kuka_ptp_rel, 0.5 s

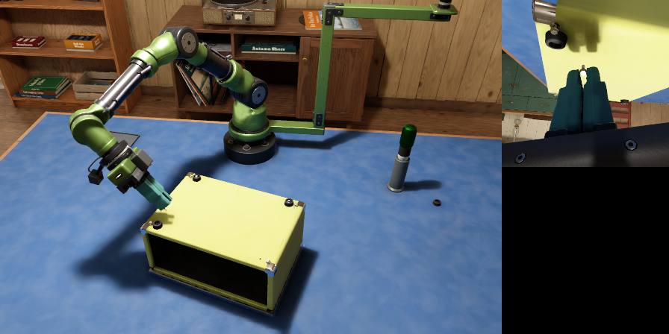R joints 41 42 18 68 -3 102 -161, 483 -121 194, 13 66 -74, -98 -5 -21, 6. Camera 1140 166 814, -78 -11 -61, -13 99 -1

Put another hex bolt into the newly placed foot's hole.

PTP_REL {A1 -16.10, A2 -1.02, A3 -5.35, A4 -8.23, A5 -26.81, A6 -0.33, A7 -0.57}
GRIP(0.0)
